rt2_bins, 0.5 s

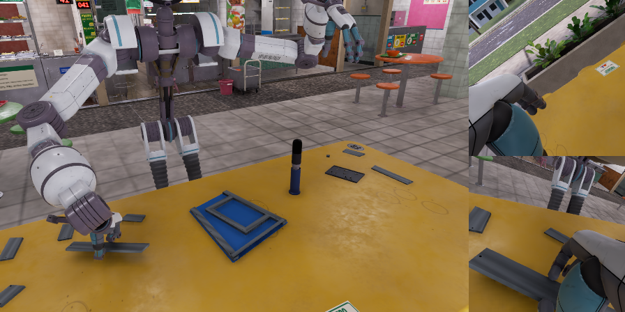R 649 -398 799, -9 -11 -99, -85 52 2, 20, tips 25 31 133, 26 87 136, 9 56 79. L 610 477 1300, 0 0 -100, -100 0 0, 119, tips 21 14 152, 30 -130 154, 6 -130 154. Base. Camera 1530 -367 1458, -83 38 -42, 43 90 -3

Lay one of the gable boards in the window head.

0 138 168 142 145 127 58 243 128 128 128 128 128 128 128 128 128 128 128 128 128 128 128 0 128 128 128 128 128 128 128 128 128 128 128 128
